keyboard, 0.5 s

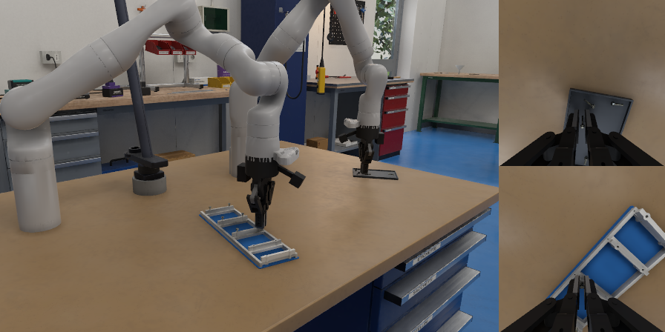R 29 360 883, -1 100 1, -36 0 -93, 6. L 399 374 1380, 0 100 0, 3 0 100, 8. Camera 408, 0 26 96, 100 -1 0

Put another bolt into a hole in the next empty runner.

R> x6 L> d4 f5 q1
